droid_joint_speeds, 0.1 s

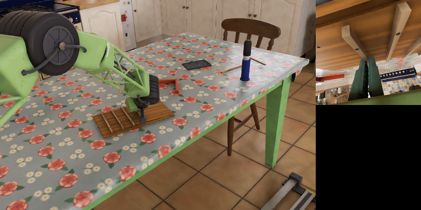R joints 13 65 69 68 38 71, 1171 -110 19, 52 48 -71, -68 74 0, 4. Torso joints 609. Base. Camera 230 -563 633, 81 30 -50, 31 -95 -7

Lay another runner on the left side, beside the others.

[0.00, 0.01, -0.01, 0.00, 0.00, 0.00, 1.00, 0.000, 0.000, 0.000, 0.00]
